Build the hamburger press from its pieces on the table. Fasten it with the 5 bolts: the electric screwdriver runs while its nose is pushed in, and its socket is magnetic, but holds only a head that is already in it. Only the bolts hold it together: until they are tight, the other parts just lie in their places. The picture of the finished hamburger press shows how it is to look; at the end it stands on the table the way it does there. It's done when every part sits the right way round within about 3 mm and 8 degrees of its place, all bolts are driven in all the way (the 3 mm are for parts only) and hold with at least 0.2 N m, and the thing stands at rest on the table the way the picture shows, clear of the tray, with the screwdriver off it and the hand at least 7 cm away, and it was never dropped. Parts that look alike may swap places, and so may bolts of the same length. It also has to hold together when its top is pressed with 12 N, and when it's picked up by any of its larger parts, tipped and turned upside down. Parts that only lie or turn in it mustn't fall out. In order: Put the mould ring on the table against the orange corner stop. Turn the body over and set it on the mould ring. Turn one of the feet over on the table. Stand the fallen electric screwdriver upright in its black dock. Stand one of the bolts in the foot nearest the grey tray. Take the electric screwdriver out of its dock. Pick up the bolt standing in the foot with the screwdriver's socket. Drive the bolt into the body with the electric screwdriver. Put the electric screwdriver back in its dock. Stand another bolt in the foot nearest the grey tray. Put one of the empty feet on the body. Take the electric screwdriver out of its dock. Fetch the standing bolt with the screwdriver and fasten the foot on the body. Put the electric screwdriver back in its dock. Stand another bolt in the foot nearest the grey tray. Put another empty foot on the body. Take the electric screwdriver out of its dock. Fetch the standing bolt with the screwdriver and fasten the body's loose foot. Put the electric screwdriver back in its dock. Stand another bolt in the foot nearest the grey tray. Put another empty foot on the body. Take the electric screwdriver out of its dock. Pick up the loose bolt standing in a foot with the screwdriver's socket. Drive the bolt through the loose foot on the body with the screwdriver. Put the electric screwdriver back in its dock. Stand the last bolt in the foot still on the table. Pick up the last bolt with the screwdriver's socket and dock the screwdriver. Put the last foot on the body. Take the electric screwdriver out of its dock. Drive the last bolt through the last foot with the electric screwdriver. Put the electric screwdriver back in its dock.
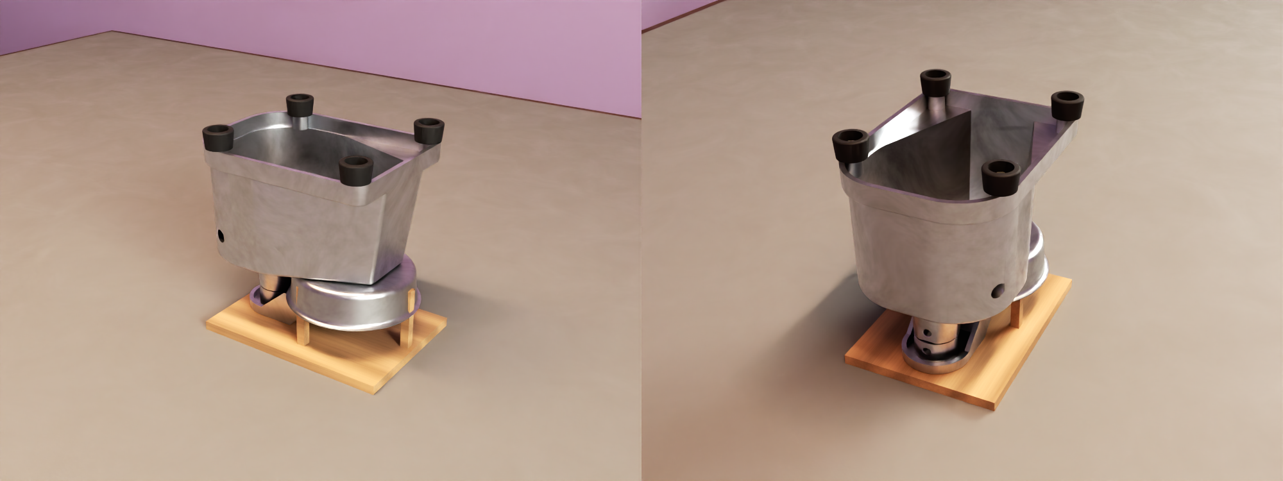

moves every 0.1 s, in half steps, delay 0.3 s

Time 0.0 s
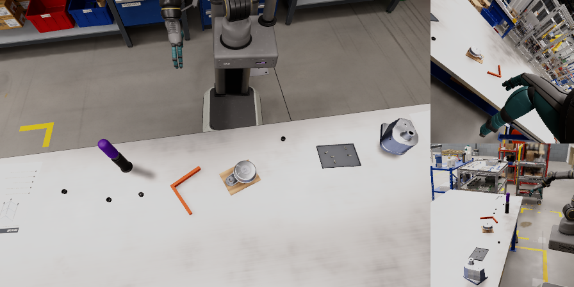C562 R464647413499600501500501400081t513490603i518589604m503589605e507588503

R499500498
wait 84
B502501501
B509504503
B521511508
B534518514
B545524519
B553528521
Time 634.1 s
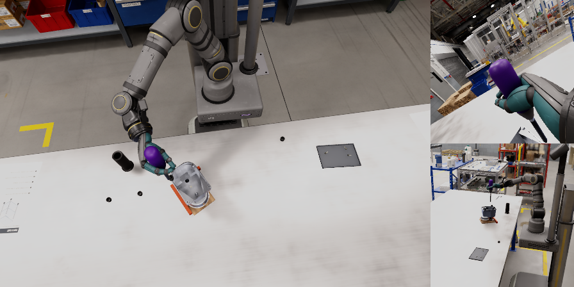C562 R466641307590525465463504407000t513538603i518551603m504541604e474609412

hold
hold
hold
hold
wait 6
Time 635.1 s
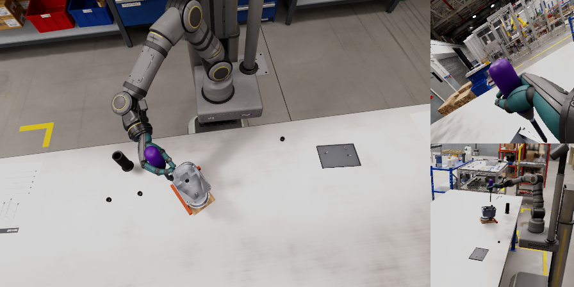C562 R466641307590525465463504407000t513538603i518551603m504541604e474609412

hold
hold
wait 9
R499500503
R499504507
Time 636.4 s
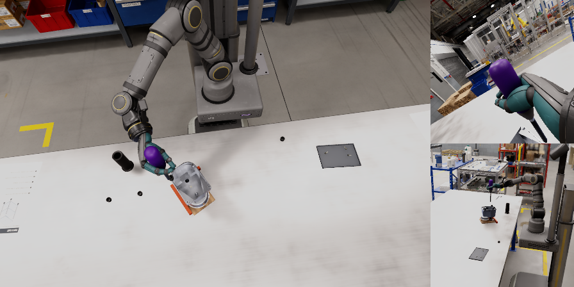C562 R466641307590525465463504407000t513538603i518551603m504541604e474609412

R498508513498500501500
R498510517
R498510517
R498512517
R499514512
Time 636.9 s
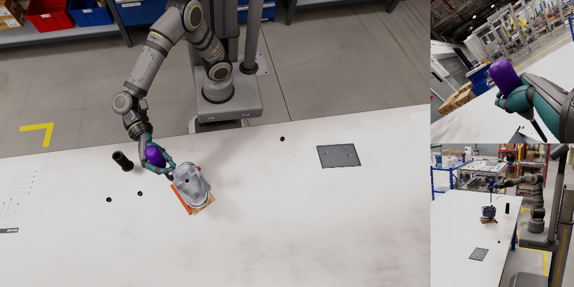C562 R466642308590524465462504407000t513538603i518551603m504541604e475609412

R499516507
R501514502
R500512500
hold
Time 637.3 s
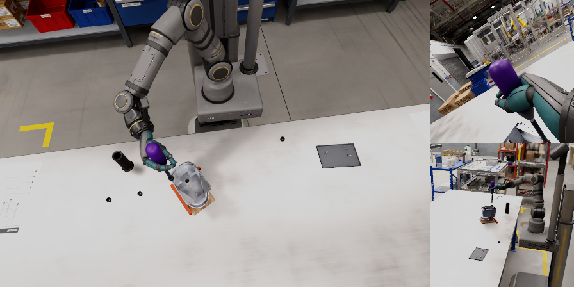C562 R466645311590524464462504407000t513538603i518551603m504541604e475608413

hold
hold
hold
hold
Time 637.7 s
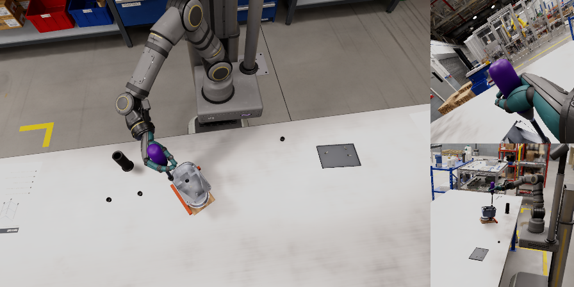C562 R466647311590524464463504407000t513538603i518551603m504541604e475608413

R500498500
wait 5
R499498498
hold
R499500498
hold
R500502500
R500502500
R500502500
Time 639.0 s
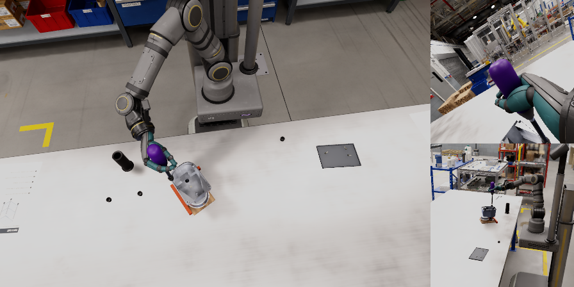C562 R466647311590524465463504407000t513538603i518551603m504541604e475608413

R500502500
R500504500
hold
R502500499
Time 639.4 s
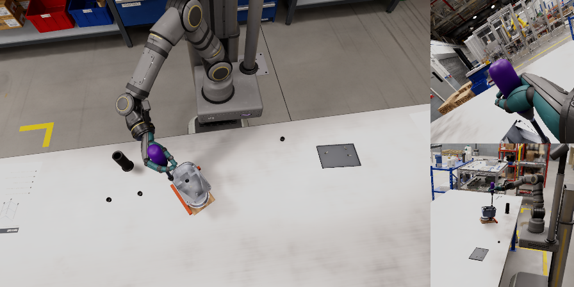C562 R466647311590524464463504407000t513538603i518551603m504541604e474608413

R500498500
hold
hold
hold
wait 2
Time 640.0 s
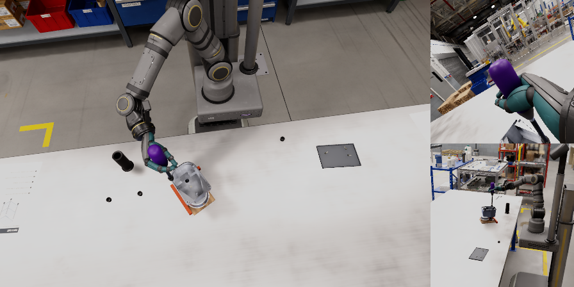C562 R466647311590525465463504407000t513538603i518551603m504541604e474608413

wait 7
R499502498
R499506498500500500500
R499508498
R500512500497500499500
hold
hold
hold
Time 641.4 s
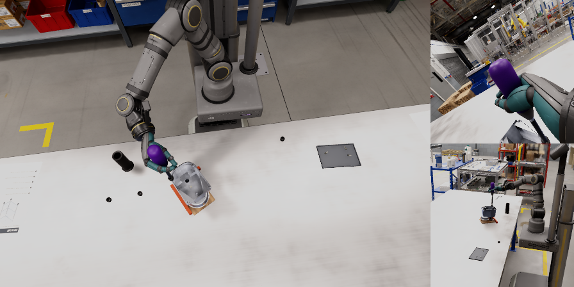C562 R466648311590524465463503407000t513538603i518551603m504541604e474609413

hold
R499502498502500499500
R499496498
R499494498
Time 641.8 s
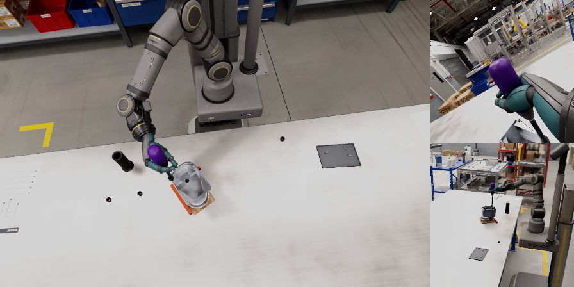C562 R466648311590524464463502407000t514538603i518551603m504541604e474609413

hold
hold
hold
hold
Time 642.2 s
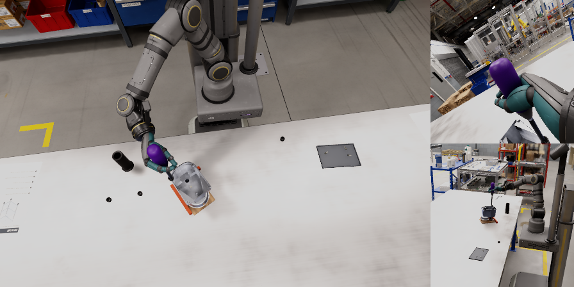C562 R466648311590524464463503407000t513538603i518551603m504541604e474609413

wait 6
R502498499
R502494499503500501500
hold
R499494498
R499494498500500500500
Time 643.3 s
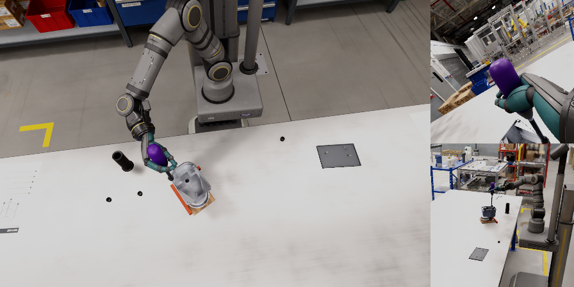C562 R466648311590524464463503407000t513538603i518551603m504541604e474609413

hold
R500498500
hold
hold
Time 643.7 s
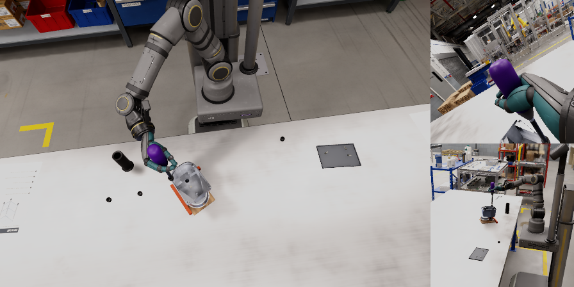C562 R466647311590525465463504407000t513538603i518551603m504541604e474608413

hold
hold
hold
hold
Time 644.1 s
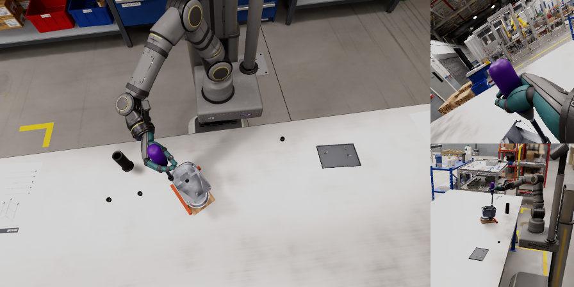C562 R466647311590524465463504407000t513538603i518551603m504541604e474608413

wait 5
R501500497
R499502498
R499504498
R500504500
hold
hold
R503498501
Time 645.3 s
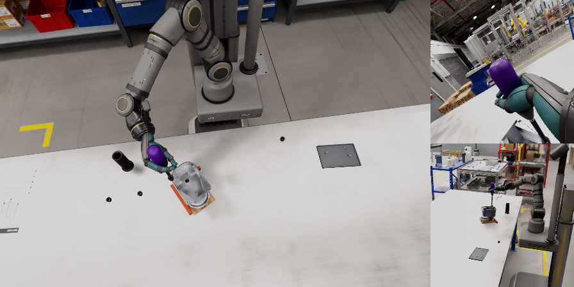C562 R466647311590524465463504407000t513538603i518551603m504541604e474609413

hold
R502498499
hold
R499502498
hold
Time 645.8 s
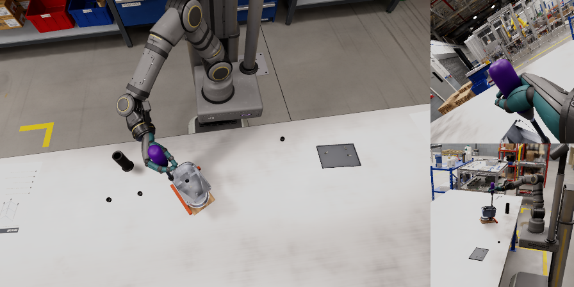C562 R466648311590524465463503407000t513538603i518551603m504541604e474608413

R500504500
hold
R500502500
R499502498
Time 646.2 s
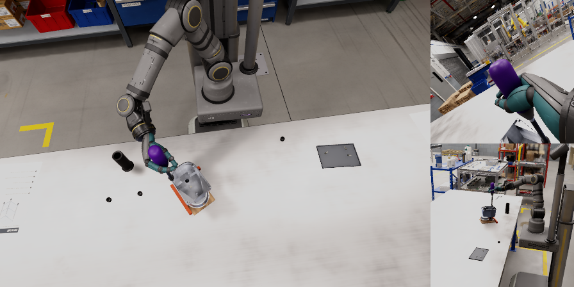C562 R466648311590524465463504407000t513538603i518551603m504541604e474609413

R499502498
R499502498
R500504500
R500498500
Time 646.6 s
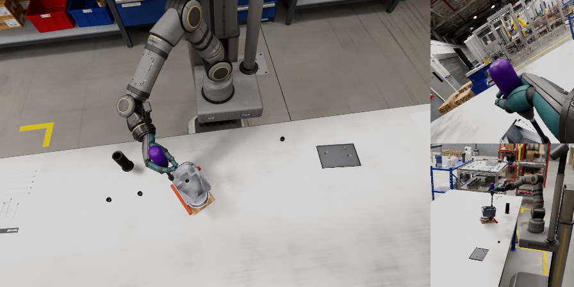C562 R466649311590524465463504407000t513538603i518551603m504541604e474609413

hold
Rt498504498
hold
hold
Rt499503499
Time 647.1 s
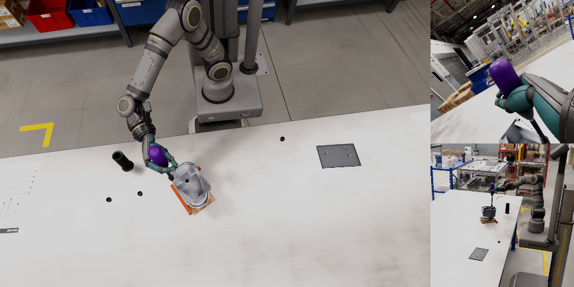C562 R466649311590525465463504407000t513538603i518551603m504541604e474609413

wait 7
R502502499
R502506499
R501508497498500501500
R499512498
hold
R499510498499500498500
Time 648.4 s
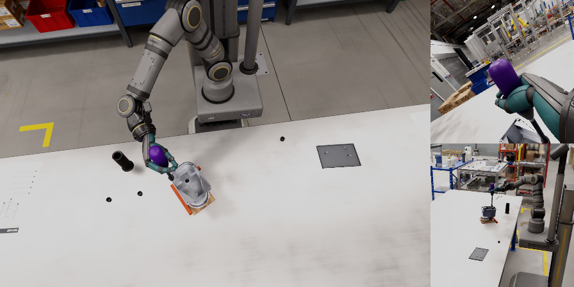C562 R466649311590524465463503407000t513539602i518551603m504541604e474609412

hold
hold
hold
hold
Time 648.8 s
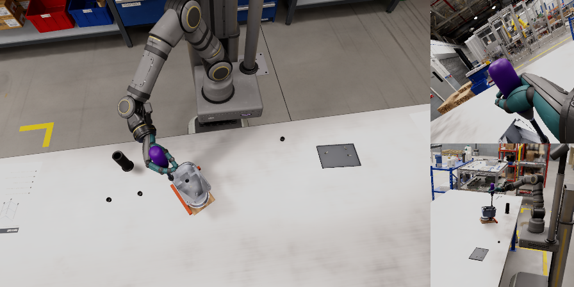C562 R466650311590524464463502407000t513539602i518551603m504541604e473609412

hold
hold
hold
hold
